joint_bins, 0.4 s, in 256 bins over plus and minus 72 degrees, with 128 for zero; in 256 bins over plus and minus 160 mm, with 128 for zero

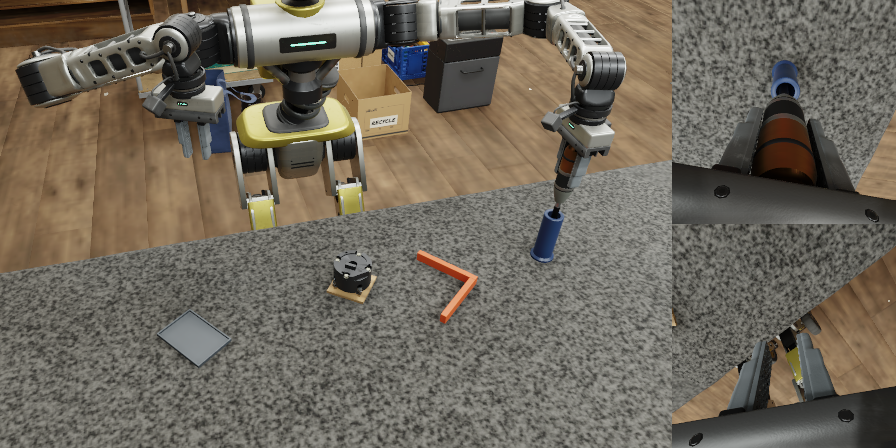R joints 89 66 -63 129 107 -110 91, 314 -251 267, 0 0 -100, -42 -91 0, 24. L joints 111 64 -109 82 -80 91 -75, 471 419 211, 0 -1 -100, -100 3 0, 38. Torso joints 368. Base. Camera 1242 -236 842, -74 20 -64, 25 97 1

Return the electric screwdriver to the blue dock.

128 128 128 128 128 128 128 56 120 129 127 129 126 118 128 64 128 128 128 128
